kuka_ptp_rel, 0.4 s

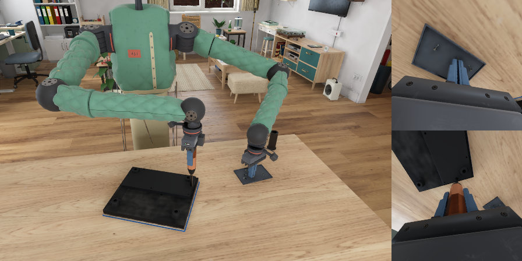R joints 81 12 -89 87 -99 89 11, 776 155 175, -1 -1 -100, -90 44 0, 31. L joints 56 62 -74 101 71 -79 66, 726 437 18, 0 0 -100, 46 -89 0, 2. Torso joints 701. Base. Camera 1530 20 758, -84 17 -51, 19 98 1

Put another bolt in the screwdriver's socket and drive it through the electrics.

R: PTP_REL {A1 1.59, A2 -0.14, A3 1.08, A4 0.68, A5 1.40, A6 1.56, A7 0.64}
R: GRIP(0.5)
L: PTP_REL {A1 0.53, A2 1.40, A3 1.00, A4 3.77, A5 -2.22, A6 0.87, A7 1.04}
L: GRIP(0.0)
